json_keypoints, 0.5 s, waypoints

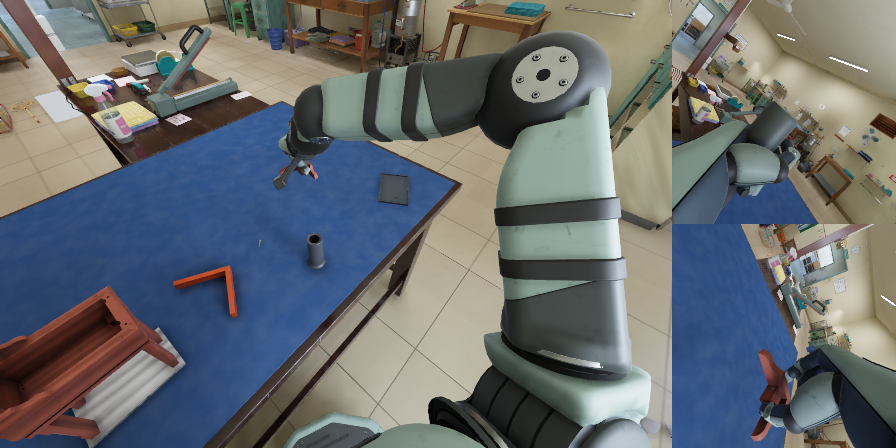R 623 -148 992, 23 -28 -93, 94 29 15, 13, tips 13 21 104, 13 56 105, 5 38 53, -8 36 46. L 591 307 1213, 17 -98 5, -99 -17 -3, 0, tips 29 -54 86, 17 -31 59, 5 -30 58, -8 -27 53. Base. Head -23 48. Camera 128 -28 1358, 62 -26 -74, -38 -92 0
{"right": {"points": [594.6, -115.1, 1104.3, 607.1, -152.9, 990.0, 638.1, -143.4, 994.9], "thumb": [12.7, 21.3, 104.1], "index": [12.7, 55.8, 105.1], "middle": [5.4, 37.6, 53.1], "ring": [-8.2, 36.2, 46.5]}, "left": {"points": [571.5, 425.5, 1206.4, 581.6, 305.7, 1212.7, 601.3, 309.1, 1213.2], "thumb": [29.0, -54.4, 86.3], "index": [16.7, -30.7, 58.5], "middle": [4.5, -30.0, 57.7], "ring": [-7.8, -27.0, 52.7]}, "base": [0.0, 0.0, 0.000], "head": [-0.394, 0.837]}

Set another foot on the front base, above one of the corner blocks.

{"right": {"points": [603.2, -56.6, 1126.8, 622.5, -114.2, 1022.8, 640.3, -105.0, 1022.9], "thumb": [13.7, 38.7, 99.2], "index": [15.0, 39.7, 99.8], "ring": [-8.2, 36.3, 46.4]}, "left": {"points": [571.1, 425.7, 1207.8, 581.2, 305.8, 1213.3, 600.9, 309.2, 1213.9], "thumb": [26.9, -59.4, 82.4], "index": [17.8, -37.5, 46.6], "middle": [4.7, -39.0, 47.7], "ring": [-8.6, -37.2, 44.1]}, "base": [0.1, -0.2, 0.000], "head": [-0.392, 0.837]}
